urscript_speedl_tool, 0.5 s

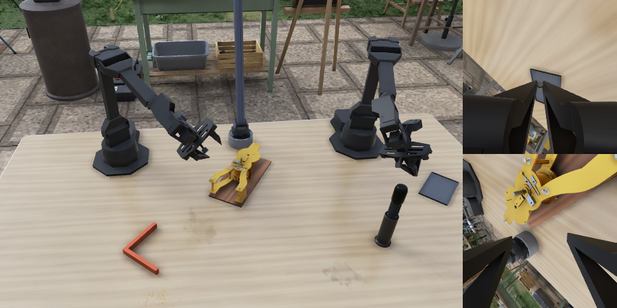R -61 773 1054, 51 73 45, -67 67 -32, 58. L 581 778 939, 57 82 -7, -58 47 67, 6. Camera 918, 0 60 80, 100 0 0

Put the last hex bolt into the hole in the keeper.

speedl(in_tool([0.039, 0.014, 0.042, 0.31, -0.01, 0.99]), a=5) # right
rq_move(20) # right
speedl(in_tool([0.149, 0.075, -0.148, 0.14, 0.43, -0.26]), a=5) # left
rq_move(255) # left
